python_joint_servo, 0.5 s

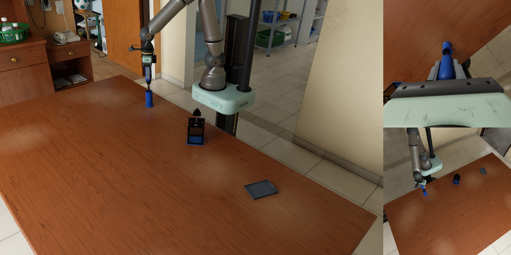R joints 40 8 12 126 -2 47 -166, 370 -181 187, 0 0 -100, -66 -75 0, 31. Torso joints 469. Base. Camera 1305 1117 848, -60 -60 -53, -73 69 4
arm.servo_j([0.697, 0.141, 0.208, 2.192, -0.037, 0.815, -2.890])
arm.gripper.move(0.031)
torso.move(0.469)
base.move(0.000, 0.000, 0.000)

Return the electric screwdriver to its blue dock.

arm.servo_j([0.688, 0.209, 0.202, 2.235, -0.059, 0.703, -2.869])
arm.gripper.move(0.021)
